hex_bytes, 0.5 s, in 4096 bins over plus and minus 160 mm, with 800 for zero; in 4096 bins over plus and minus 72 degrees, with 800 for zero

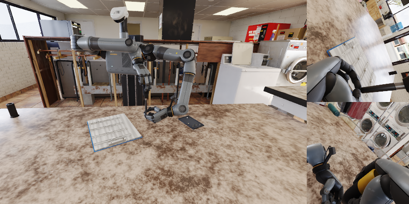R -38 235 780, 4 100 -2, 45 -4 -89, 27, tips 17 27 123, 26 70 125, 6 70 124, -14 42 56. L -39 387 779, -83 0 56, 50 -46 73, 0, tips 17 -39 107, 24 -50 109, 6 -44 70, -13 -41 62. Base. Camera 1245, 1 38 92, 100 -2 0

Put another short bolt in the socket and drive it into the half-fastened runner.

8067F77F9805804780E1E800800800800800800800800800800800800800800800800800800FFF800800800800800800800800800800800800800800800
